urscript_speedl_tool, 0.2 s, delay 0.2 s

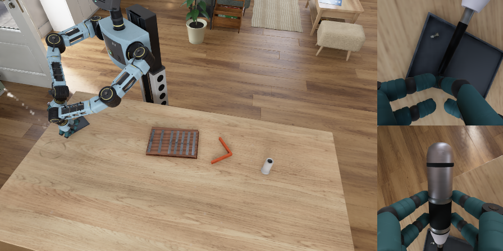R -816 1094 1012, -50 86 9, 55 24 80, 26, tips 19 -21 130, 19 21 131, -19 21 131, -19 -21 130. L -711 1148 915, -4 95 31, 44 -26 86, 0, tips 1 -3 132, 19 -13 105, -19 -13 106, -19 13 106. Base. Camera 1166, 0 77 64, 100 1 0

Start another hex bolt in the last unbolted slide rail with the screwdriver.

speedl(in_tool([0.030, -0.008, -0.026, 0.00, 0.00, 0.00]), a=5) # right
rq_move(230) # right
set_thumb([0.000, 0.000, 0.000]) # right
set_index([0.000, 0.000, 0.000]) # right
set_middle([0.000, 0.000, 0.000]) # right
set_ring([0.000, 0.000, 0.000]) # right
speedl(in_tool([0.005, 0.002, -0.031, 0.00, 0.00, 0.00]), a=5) # left
rq_move(255) # left
set_thumb([-0.001, 0.007, 0.004]) # left
set_index([0.000, 0.000, 0.000]) # left
set_middle([0.000, 0.000, 0.000]) # left
set_ring([0.000, 0.000, 0.000]) # left
set_base([0.000, 0.000, 0.00])
